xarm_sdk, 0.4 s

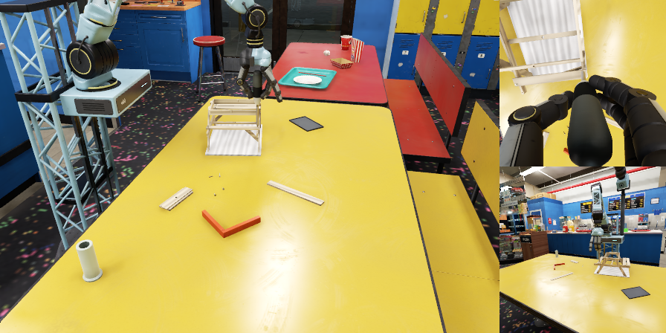R 650 76 249, 2 1 -100, 100 -8 2, 25, tips 0 -22 175, 30 17 178, 0 26 178, -30 95 177. Base. Camera 826 -1326 729, -12 86 -49, 99 14 -1
arm.set_servo_cartesian([650.3, 75.9, 248.9, 178.9, -0.4, 85.5])
arm.set_gripper_position(139)
arm.move_thumb(0.0, -22.1, 175.0)
arm.move_index(30.3, 17.4, 177.8)
arm.move_middle(0.0, 26.1, 177.9)
arm.move_ring(-30.3, 94.7, 176.5)
base.move(0.0, 0.0, 0.0)

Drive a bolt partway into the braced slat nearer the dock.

arm.set_servo_cartesian([648.3, 76.2, 250.0, 178.9, -0.5, 85.5])
arm.set_gripper_position(55)
arm.move_thumb(0.0, 1.6, 164.7)
arm.move_index(30.3, -2.5, 168.9)
arm.move_middle(0.0, 5.0, 170.7)
arm.move_ring(-30.3, 94.4, 176.7)
base.move(0.0, 0.1, 0.0)
